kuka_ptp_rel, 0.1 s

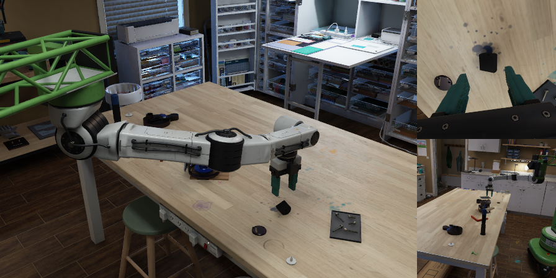R joints 69 84 -98 56 -90 80 -74, 815 -379 98, -1 0 -100, 87 -49 -1, 60. Torso joints 380. Base. Camera -349 -825 896, 76 48 -44, 53 -85 -2

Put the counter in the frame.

PTP_REL {A1 -0.09, A2 -0.18, A3 -0.03, A4 -0.30, A5 -0.01, A6 -0.14, A7 0.05}
